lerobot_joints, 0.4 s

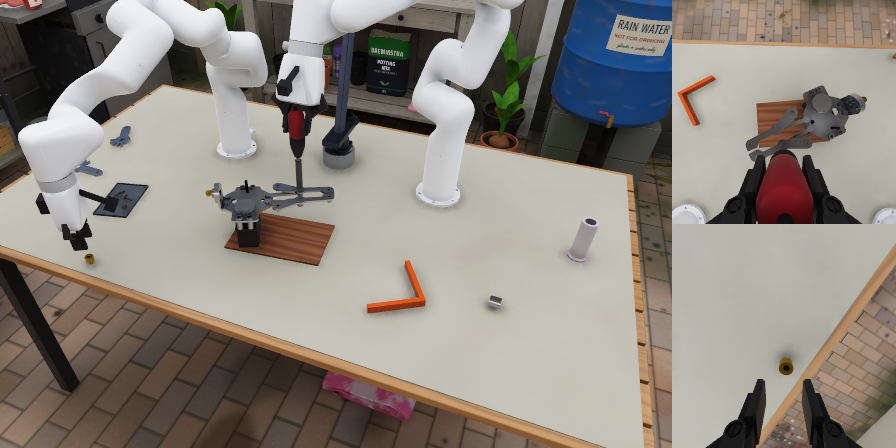R joints 22 39 -35 94 26 55 -143, 653 -396 86, 0 1 -100, 87 50 0, 37. L joints 35 -25 19 133 -12 58 -120, 334 26 305, 38 0 -92, 2 -100 1, 36. Camera 1285 499 881, -72 -28 -64, -37 93 0
{"right_j1.pos": 21.7, "right_j2.pos": 38.7, "right_j3.pos": -34.9, "right_j4.pos": 94.2, "right_j5.pos": 26.1, "right_j6.pos": 55.5, "right_j7.pos": -142.5, "right_grip.pos": 42, "left_j1.pos": 35.3, "left_j2.pos": -25.5, "left_j3.pos": 18.5, "left_j4.pos": 133.0, "left_j5.pos": -11.7, "left_j6.pos": 58.2, "left_j7.pos": -120.4, "left_grip.pos": 41}

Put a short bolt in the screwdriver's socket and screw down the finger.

{"right_j1.pos": 21.7, "right_j2.pos": 38.7, "right_j3.pos": -34.9, "right_j4.pos": 94.2, "right_j5.pos": 26.1, "right_j6.pos": 55.5, "right_j7.pos": -142.5, "right_grip.pos": 42, "left_j1.pos": 35.5, "left_j2.pos": -26.2, "left_j3.pos": 18.1, "left_j4.pos": 132.0, "left_j5.pos": -11.2, "left_j6.pos": 59.7, "left_j7.pos": -121.2, "left_grip.pos": 0}
